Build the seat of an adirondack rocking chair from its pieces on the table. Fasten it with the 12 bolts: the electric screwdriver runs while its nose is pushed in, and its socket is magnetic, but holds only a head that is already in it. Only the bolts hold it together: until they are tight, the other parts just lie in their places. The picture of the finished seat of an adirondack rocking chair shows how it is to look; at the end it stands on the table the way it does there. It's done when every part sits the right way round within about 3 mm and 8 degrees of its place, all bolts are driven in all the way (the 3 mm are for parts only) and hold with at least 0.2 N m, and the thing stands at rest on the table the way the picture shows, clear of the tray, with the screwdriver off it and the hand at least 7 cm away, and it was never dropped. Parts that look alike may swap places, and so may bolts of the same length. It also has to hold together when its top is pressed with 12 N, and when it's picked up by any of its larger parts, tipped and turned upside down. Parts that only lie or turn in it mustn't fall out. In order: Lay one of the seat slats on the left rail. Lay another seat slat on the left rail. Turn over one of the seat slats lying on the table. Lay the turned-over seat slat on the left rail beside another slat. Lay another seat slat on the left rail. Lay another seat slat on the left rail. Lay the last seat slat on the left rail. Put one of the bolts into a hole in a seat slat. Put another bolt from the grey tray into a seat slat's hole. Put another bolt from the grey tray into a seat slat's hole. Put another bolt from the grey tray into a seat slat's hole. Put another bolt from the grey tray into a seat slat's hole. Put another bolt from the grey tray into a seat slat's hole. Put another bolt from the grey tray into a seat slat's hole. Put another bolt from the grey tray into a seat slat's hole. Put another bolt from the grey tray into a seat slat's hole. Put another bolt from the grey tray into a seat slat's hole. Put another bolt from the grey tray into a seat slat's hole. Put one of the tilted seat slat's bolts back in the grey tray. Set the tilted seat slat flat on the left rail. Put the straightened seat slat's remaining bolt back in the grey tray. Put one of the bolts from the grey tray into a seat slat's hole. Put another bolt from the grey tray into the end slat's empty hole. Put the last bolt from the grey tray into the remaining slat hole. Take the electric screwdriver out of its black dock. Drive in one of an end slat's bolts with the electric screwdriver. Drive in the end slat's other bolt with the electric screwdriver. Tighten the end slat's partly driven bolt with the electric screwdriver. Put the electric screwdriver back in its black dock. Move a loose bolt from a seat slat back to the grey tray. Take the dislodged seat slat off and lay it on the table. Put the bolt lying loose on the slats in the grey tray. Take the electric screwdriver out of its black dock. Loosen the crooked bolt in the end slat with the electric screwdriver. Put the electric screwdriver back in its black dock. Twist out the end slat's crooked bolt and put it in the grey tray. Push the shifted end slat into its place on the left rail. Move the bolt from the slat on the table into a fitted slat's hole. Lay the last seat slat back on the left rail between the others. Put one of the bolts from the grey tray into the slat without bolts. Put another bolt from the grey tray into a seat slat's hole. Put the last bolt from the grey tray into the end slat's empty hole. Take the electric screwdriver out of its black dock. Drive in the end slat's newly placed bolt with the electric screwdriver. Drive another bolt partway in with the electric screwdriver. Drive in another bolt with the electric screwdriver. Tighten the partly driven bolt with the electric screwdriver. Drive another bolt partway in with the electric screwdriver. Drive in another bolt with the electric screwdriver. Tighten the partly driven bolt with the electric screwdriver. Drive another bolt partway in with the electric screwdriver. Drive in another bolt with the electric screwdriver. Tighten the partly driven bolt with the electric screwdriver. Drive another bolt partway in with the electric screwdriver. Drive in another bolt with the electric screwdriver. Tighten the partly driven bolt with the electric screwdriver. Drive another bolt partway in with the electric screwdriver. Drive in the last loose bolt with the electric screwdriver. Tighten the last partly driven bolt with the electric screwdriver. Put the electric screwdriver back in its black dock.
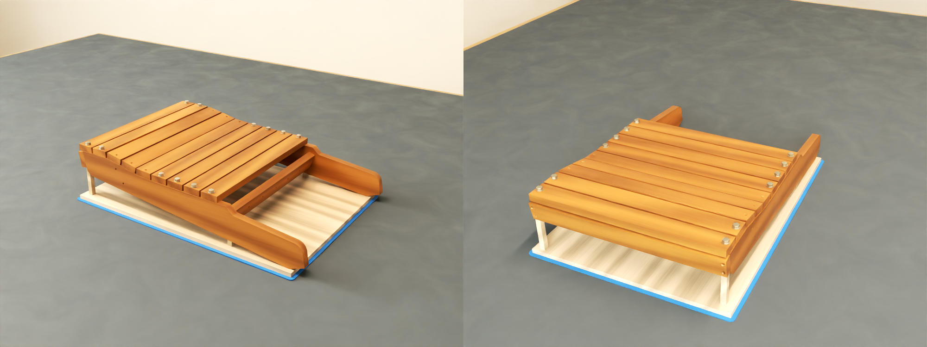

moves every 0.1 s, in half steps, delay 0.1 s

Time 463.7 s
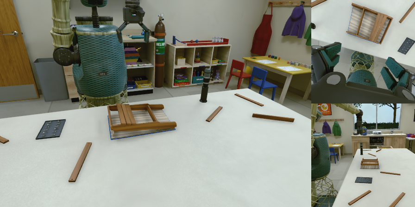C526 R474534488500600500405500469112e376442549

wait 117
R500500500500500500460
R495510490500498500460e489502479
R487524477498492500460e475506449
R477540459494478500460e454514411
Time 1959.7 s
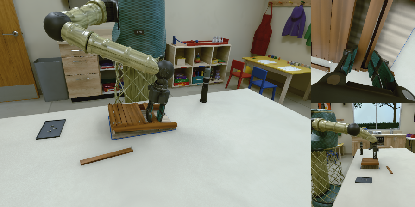C526 R500614449482598495594518528039e398517471

hold
hold
hold
hold
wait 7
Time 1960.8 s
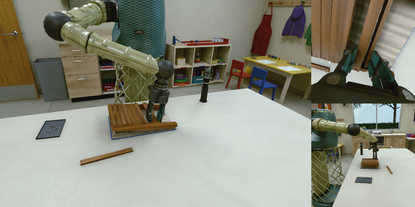C526 R500614449483598495594518528039e398517471

hold
hold
hold
hold
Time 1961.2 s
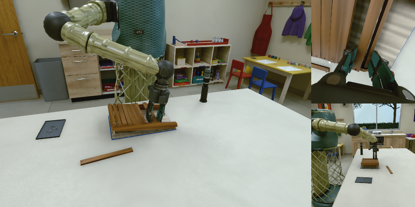C526 R500614449482598495594518528039e398517471

hold
hold
hold
hold
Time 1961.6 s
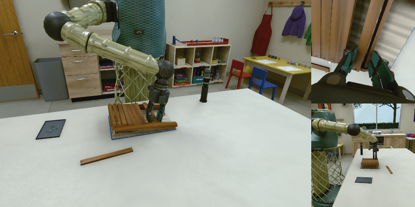C526 R500614449482598495594518528039e398517471

hold
hold
hold
hold
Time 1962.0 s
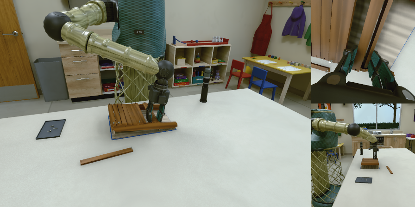C526 R500614449482598495594518528039e398517471

hold
hold
hold
hold
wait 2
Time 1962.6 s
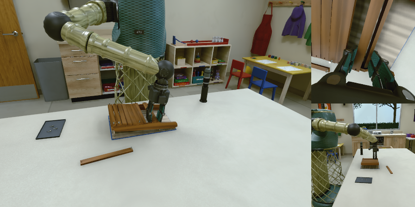C526 R500614449482598495594518528039e398517471

hold
hold
hold
hold
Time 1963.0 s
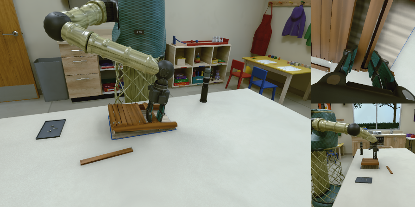C526 R500614449482598495594518528039e398517471

hold
hold
R500500500500500502514
R500500500500500502508
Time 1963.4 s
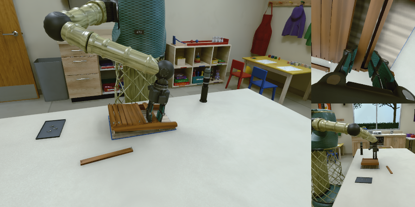C526 R500614449482598495594518528039e398517471

hold
R500498500500500500500
R500498500500500500478
hold
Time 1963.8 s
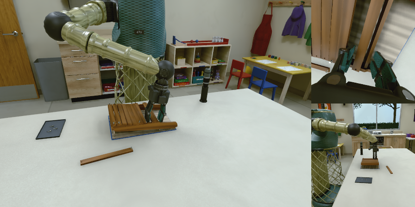C526 R499614449482598495594519528053e398517471

hold
hold
hold
hold
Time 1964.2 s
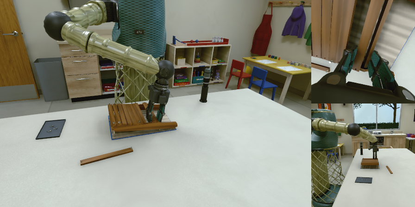C526 R500613450482598495594519528039e398517471

hold
hold
hold
hold
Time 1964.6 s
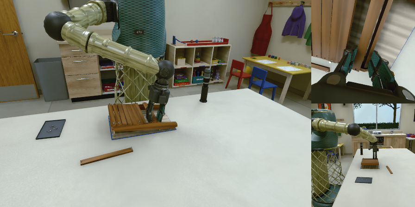C526 R500614450482598495594519528039e398517471

hold
hold
hold
hold
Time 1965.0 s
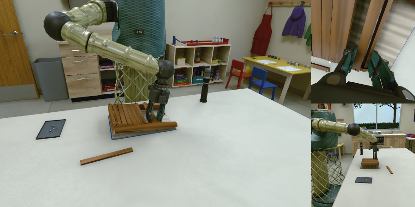C526 R500614450482598495594519528039e398517471

hold
hold
hold
hold
